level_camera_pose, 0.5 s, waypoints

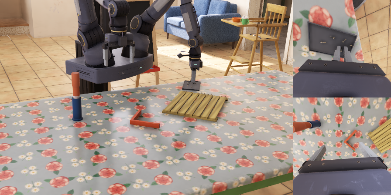R -109 423 1537, 0 100 0, 87 0 49, 110. L 283 659 2032, 0 100 0, 1 0 100, 11. Base. Camera 1446, 1 36 93, 100 -2 0
R473606634500600500587500549110 L571665758500600500501500600011 B500500500

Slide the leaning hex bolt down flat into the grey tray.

L569662760500600501450499587024
